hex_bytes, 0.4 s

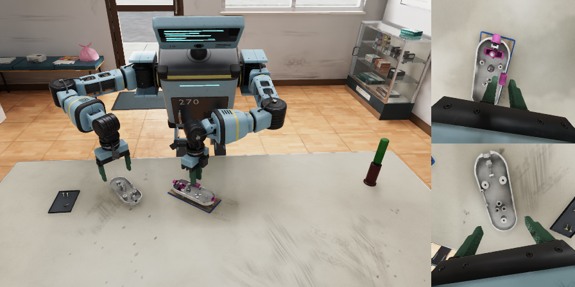R -377 714 917, 0 100 1, -75 1 -67, 90. L -71 723 891, -1 100 0, 53 0 85, 24. Camera 785, 0 54 84, 100 0 0

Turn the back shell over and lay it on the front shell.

80080F9DB8008008002EF7EC7F96F4800800800C79
